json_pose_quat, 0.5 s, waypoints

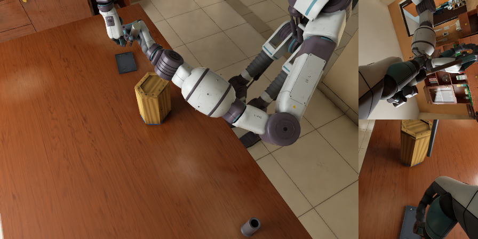R 722 -297 191, -34 -34 -88, 38 80 -46, 0, tips 24 51 133, 28 66 135, 9 55 83. L 794 -114 370, 80 -60 -7, 51 74 -43, 0, tips 85 -117 98, 31 -42 86, 7 -40 72. Base. Camera 962 710 1008, -26 -49 -83, -89 46 1
{"right": {"position": [0.722, -0.297, 0.191], "rotation": [0.127, -0.231, -0.940, 0.215], "gripper": 0.000, "thumb": [0.024, 0.051, 0.133], "index": [0.028, 0.066, 0.135], "middle": [0.009, 0.055, 0.083]}, "left": {"position": [0.794, -0.114, 0.370], "rotation": [0.584, 0.069, 0.727, -0.354], "gripper": 0.000, "thumb": [0.085, -0.117, 0.098], "index": [0.031, -0.042, 0.086], "middle": [0.007, -0.040, 0.072]}, "base": [0.000, 0.000, 0.000]}

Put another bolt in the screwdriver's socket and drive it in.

{"right": {"position": [0.716, -0.269, 0.219], "rotation": [0.014, 0.020, -0.992, 0.122], "thumb": [0.025, 0.052, 0.133], "index": [0.029, 0.063, 0.134], "middle": [0.009, 0.055, 0.082]}, "left": {"position": [0.794, -0.114, 0.371], "rotation": [0.582, 0.070, 0.730, -0.352], "thumb": [0.083, -0.118, 0.098], "index": [0.032, -0.043, 0.080], "middle": [0.007, -0.045, 0.070]}}
